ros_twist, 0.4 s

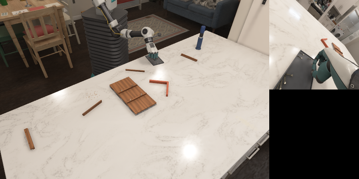R 615 -360 21, 6 -12 -99, 72 -68 13, 0, tips 17 39 106, 19 52 108, 7 43 70, -10 41 62, -21 40 57. Base. Camera 994 -1549 832, -31 67 -67, 91 41 -1

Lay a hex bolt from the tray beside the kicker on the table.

twist: {linear: {x: -0.025, y: -0.101, z: 0.017}, angular: {x: -0.23, y: 0.20, z: 0.61}}
gripper: {position: 0.000}
thumb: {thumb_x: -0.003, thumb_y: 0.000, thumb_z: 0.000}
index: {index_x: 0.000, index_y: 0.001, index_z: 0.002}
middle: {middle_x: -0.002, middle_y: 0.000, middle_z: 0.002}
ring: {ring_x: 0.000, ring_y: -0.003, ring_z: 0.002}
little: {little_x: 0.000, little_y: 0.000, little_z: 0.000}
cmd_vel: {linear: {x: 0.000, y: 0.000}, angular: {z: 0.000}}
